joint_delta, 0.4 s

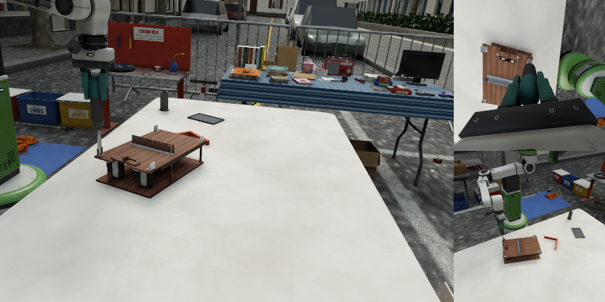R joints 105 83 -98 95 -98 82 73, 595 -393 1019, 0 -1 -100, -99 -13 0, 33. Torso joints 544. Base. Camera 1051 -1332 1266, -9 93 -36, 99 13 7

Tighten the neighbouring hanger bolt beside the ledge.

R499494495495496495498467
